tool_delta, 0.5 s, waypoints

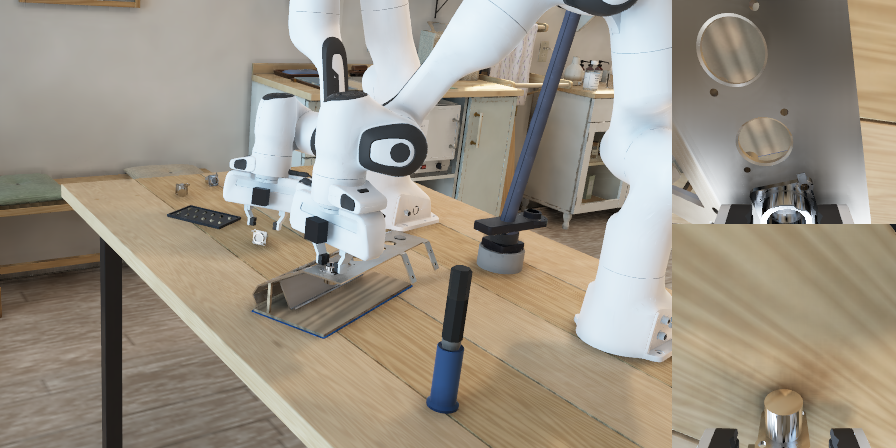R -114 550 1651, -4 99 -13, 95 0 -30, 46. L 32 471 1234, 0 100 -1, 67 -1 -75, 32. Camera 595, 3 31 95, 100 -8 0

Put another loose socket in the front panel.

R499500527500499501460 L500501496
